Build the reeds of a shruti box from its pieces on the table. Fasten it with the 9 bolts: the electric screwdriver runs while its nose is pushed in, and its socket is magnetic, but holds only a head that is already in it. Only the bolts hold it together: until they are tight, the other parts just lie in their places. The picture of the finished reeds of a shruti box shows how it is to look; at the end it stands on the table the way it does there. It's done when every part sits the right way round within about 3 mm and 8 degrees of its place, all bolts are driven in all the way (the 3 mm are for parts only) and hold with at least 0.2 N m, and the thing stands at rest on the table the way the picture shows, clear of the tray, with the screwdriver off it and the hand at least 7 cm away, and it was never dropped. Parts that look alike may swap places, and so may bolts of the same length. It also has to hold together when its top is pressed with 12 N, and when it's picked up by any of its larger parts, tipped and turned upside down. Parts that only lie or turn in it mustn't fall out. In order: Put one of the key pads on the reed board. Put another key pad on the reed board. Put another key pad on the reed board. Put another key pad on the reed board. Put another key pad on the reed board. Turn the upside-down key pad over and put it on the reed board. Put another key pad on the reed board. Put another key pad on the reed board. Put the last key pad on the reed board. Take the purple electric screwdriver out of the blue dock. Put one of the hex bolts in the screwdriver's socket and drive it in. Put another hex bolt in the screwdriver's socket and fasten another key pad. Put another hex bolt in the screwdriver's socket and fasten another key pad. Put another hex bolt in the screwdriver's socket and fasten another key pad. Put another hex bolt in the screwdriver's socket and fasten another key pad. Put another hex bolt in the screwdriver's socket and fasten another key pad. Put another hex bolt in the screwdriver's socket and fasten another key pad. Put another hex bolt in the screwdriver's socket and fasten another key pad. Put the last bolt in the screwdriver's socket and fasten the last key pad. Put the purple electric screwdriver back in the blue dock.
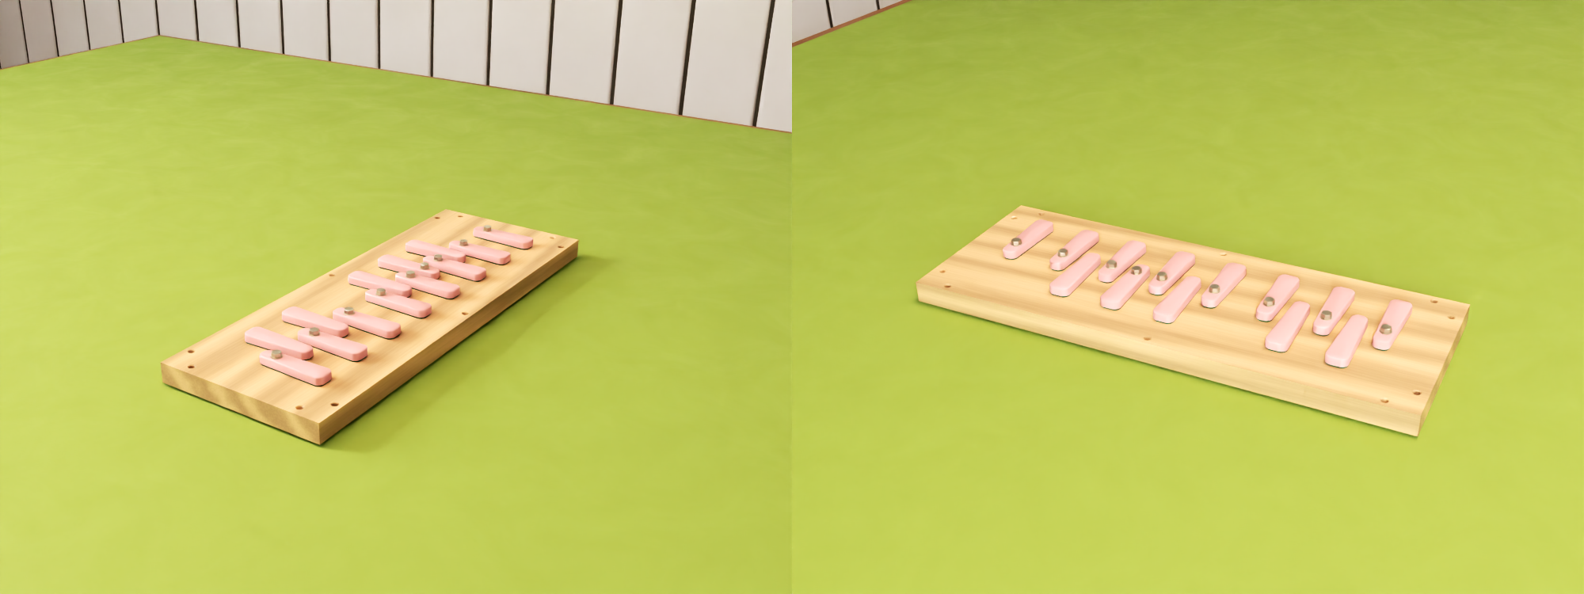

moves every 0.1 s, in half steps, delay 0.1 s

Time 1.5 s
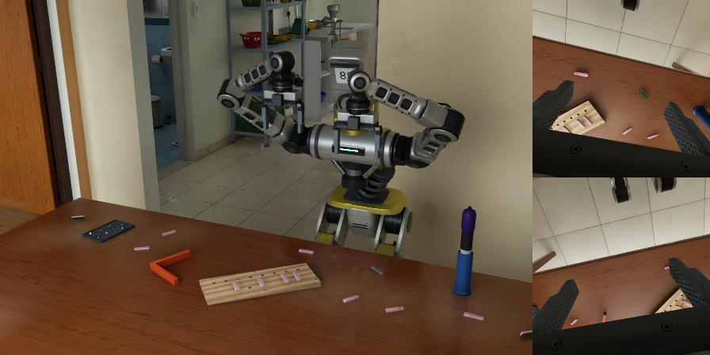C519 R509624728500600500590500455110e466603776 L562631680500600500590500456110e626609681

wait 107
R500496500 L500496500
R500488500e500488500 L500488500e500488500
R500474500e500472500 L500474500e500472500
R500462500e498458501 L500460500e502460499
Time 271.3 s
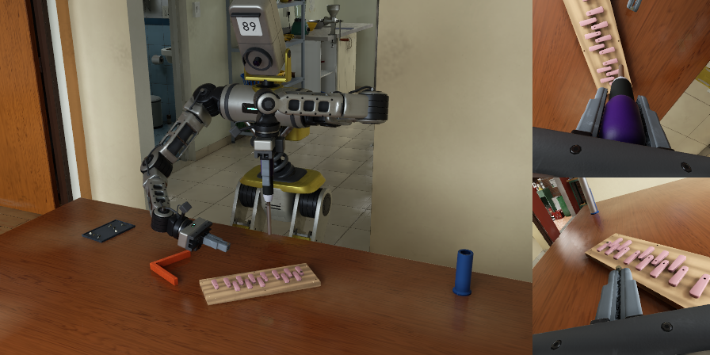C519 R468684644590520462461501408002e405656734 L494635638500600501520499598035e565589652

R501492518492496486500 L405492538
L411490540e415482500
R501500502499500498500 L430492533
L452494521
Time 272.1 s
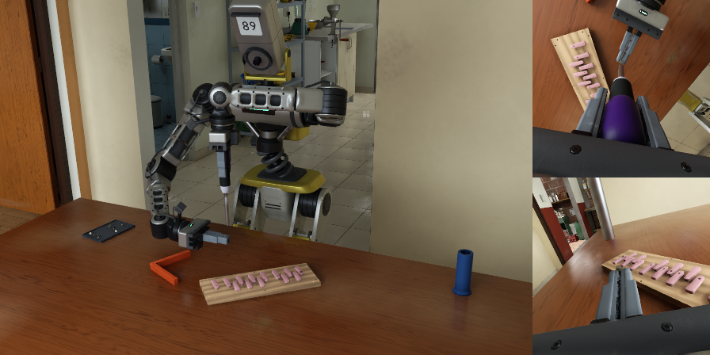C519 R468682649593505464464500407002e407660738 L468633649500600500520499598035e539584651

hold
hold
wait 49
L500504500
L500516500
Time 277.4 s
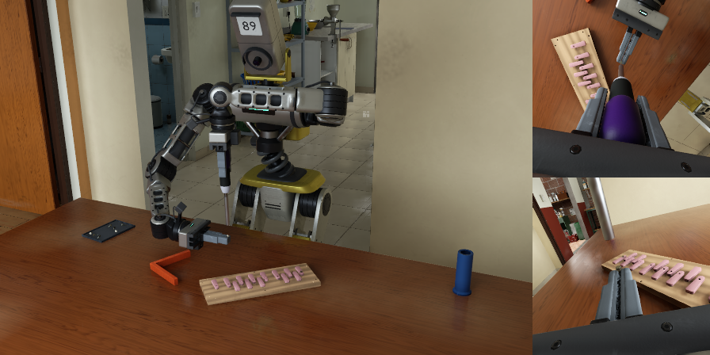C519 R468682649593505464464500407002e407660738 L468633649500600500520500598035e540584651

L500526500
L498532501
L498530501
L500526500
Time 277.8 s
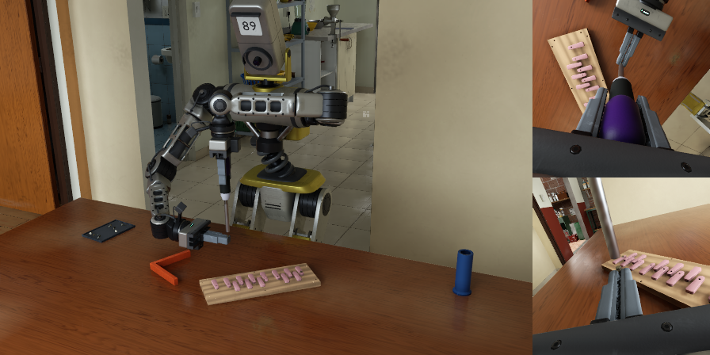C519 R468682649593505464464500407002e407660738 L467639649500600500520500598035e540587650

R500498500 L502518499
L500514500
L501516502
L500514500
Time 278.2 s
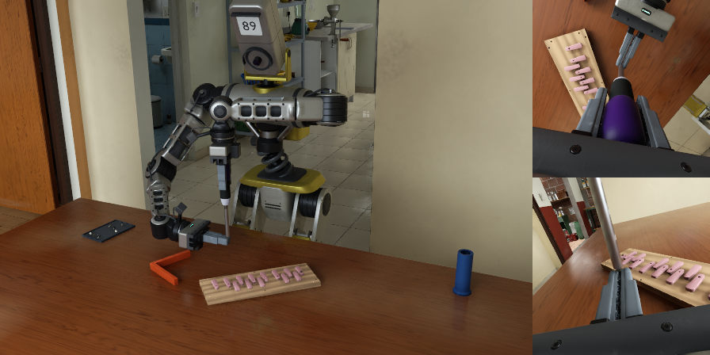C519 R468683649593506464463500407002e407660738 L467642649500600501520499598035e540589650

L502512499
hold
L502506501
L501504502
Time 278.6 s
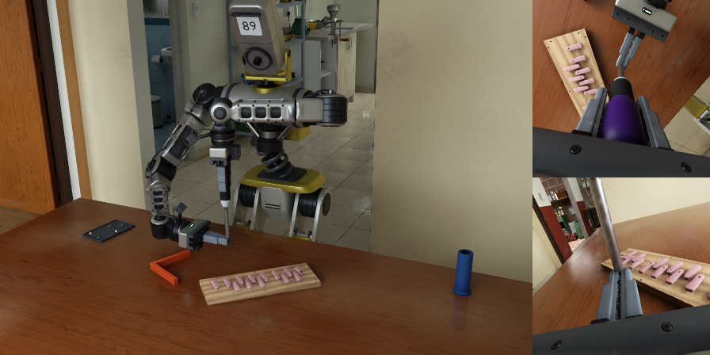C519 R468683649593506464463500407002e407660738 L467643649500600501519499598035e540589650

L500500500
L500496500
L502498499
hold
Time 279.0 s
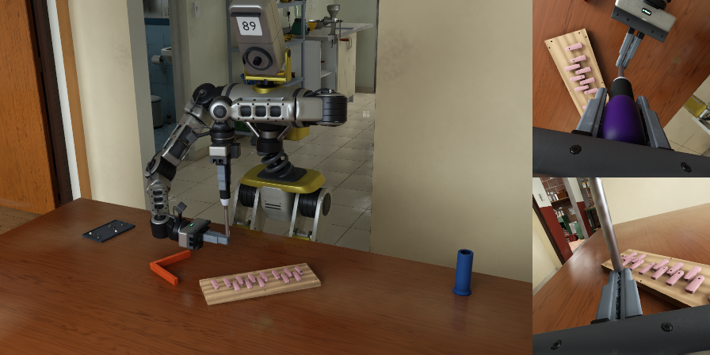C519 R468682649593506464464500407002e407660738 L467642649500600500520500598035e540589650

hold
L501502502
hold
hold
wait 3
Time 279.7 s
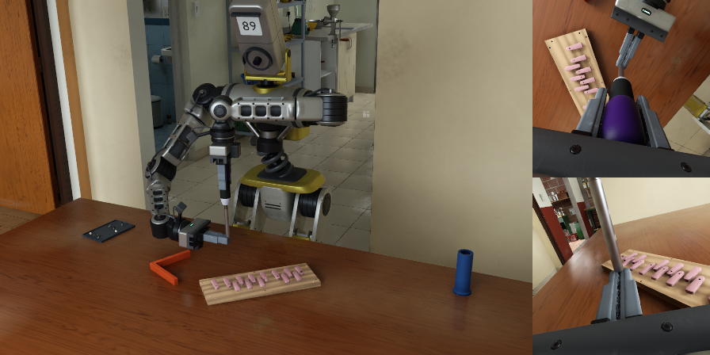C519 R468682649593506464464500407002e407660738 L467642649500600500520500598035e540589650

hold
hold
R500500500499500498508
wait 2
L500498500
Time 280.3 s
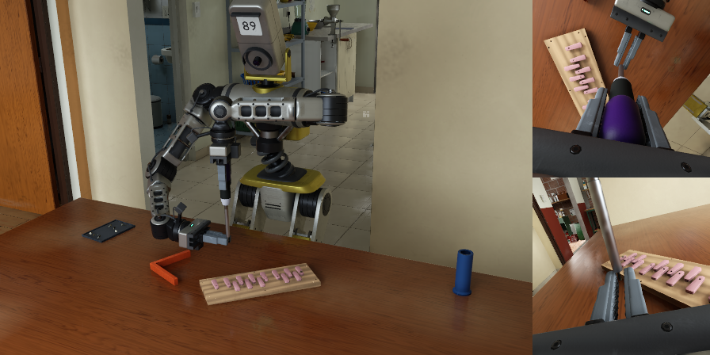C519 R468682649593505464464500407009e407660738 L467642650500600501520499598035e540589650

R498498501 L500496500
R493498504 L500492500
R483500507 L499490498
R469502515502500501500
R454502521507500504500 L502494499
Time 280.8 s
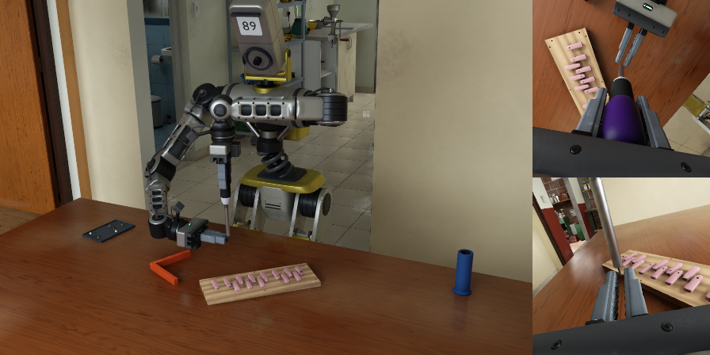C519 R466682650593505464464500407009e406660739 L467641649500600501520499598035e540589650

R439502529519502509500 L516500491
R429504538531504516503 L532506481
R423510543541506522503 L554514469
R415512547548510526497 L573520462e568508500
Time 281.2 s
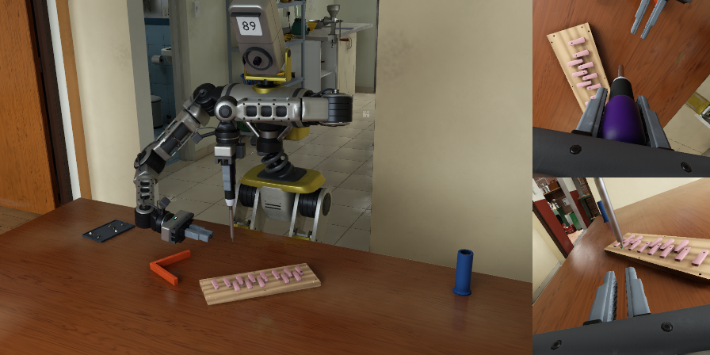C519 R452683657591519464461513409012e396655745 L472642647500600500520500598035e543589650

R413514552551512528500 L584522457
R411512555549514528500 L586520458
R411514555547518527500 L587520460
R411514555544520525500e462434537 L587522462
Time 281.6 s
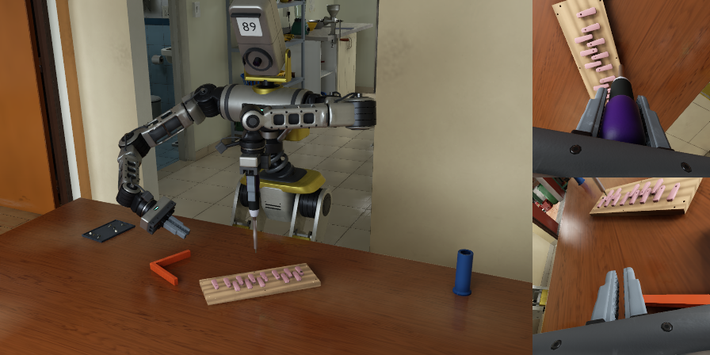C519 R434685668581550468448535422008e383641754 L490647637500600500520500598035e559592650

R409516555542522526500 L584520467
R409514555541524528503 L579520469
R410516557539524529503 L560516478
R410516559536526528503 L540510485
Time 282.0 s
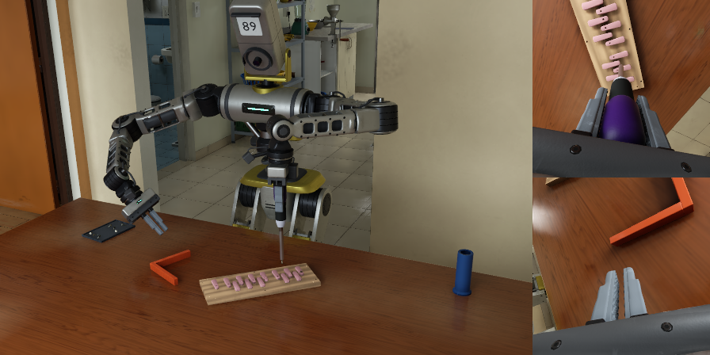C519 R415689680563573474428543445008e376629762 L507652630500600500520500598035e574596654

R408518560534528528503 L519502493499500498500
R406516558531530531503
R406516560529532532503
R407516562527532532497
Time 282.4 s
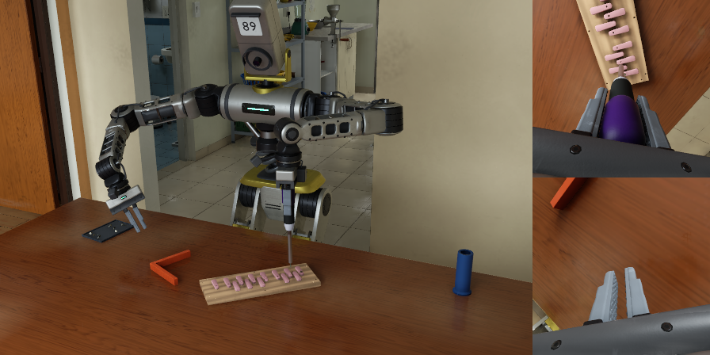C519 R395692693541590483411535473011e374622770 L511653629501600500520500598035e578597655

R408516560525532531500
R410516559523532531500
R414516558520530530500
R421514554516528529500
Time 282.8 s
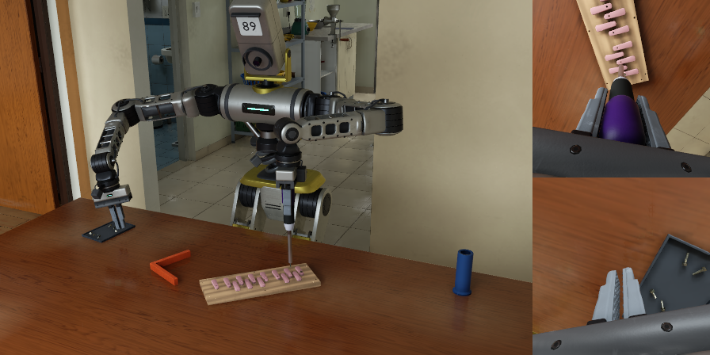C519 R376696706516598493401516500006e373618777 L511652629501600500520500598035e578597655

R437512544513522524500
R460508527509516516500
R479504514505508509500
R493502506501502504500
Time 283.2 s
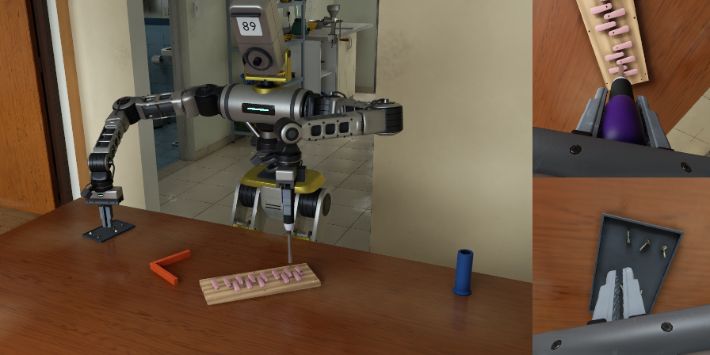C519 R364698714501600500401501516006e373617780 L511652629501600500520500598035e578597655

hold
hold
hold
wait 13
R500500500500500500540
